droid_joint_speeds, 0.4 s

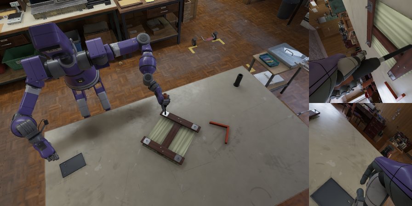R joints 71 40 -23 109 50 -90 14, 558 -211 174, -1 -1 -100, 94 34 -1, 4, tips 18 33 106, 18 61 108, 6 44 74, -10 40 66. L joints 97 98 -88 118 -1 -40 16, 500 535 194, 47 82 -34, -85 52 9, 0, tips 65 -96 79, 21 -30 72, 5 -26 64, -11 -25 57. Torso joints 378. Base. Camera 1136 202 1119, -58 19 -79, 37 93 -5

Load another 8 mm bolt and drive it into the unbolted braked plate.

[0.00, 0.00, 0.00, 0.00, 0.00, 0.00, 0.00, 0.96, 0.000, 0.000, 0.000, 0.000, 0.000, 0.000, 0.000, 0.000, 0.000, 0.000, 0.000, 0.000, -0.01, -0.04, -0.01, -0.09, -0.04, 0.05, 0.04, 1.00, 0.000, 0.000, 0.000, 0.000, 0.000, 0.000, 0.000, 0.000, 0.000, 0.000, 0.000, 0.000, 0.000, 0.000, 0.000, 0.000]
